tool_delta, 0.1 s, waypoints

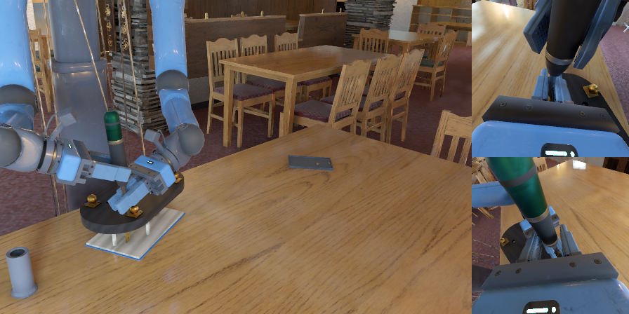R -222 360 788, 81 38 45, 47 5 -88, 38. L -228 437 780, -58 40 -72, -77 5 64, 14. Base. Camera 573, 1 38 92, 100 -3 0

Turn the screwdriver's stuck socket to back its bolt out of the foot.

R499499498499501498499 L500500503512499495486 B500500500
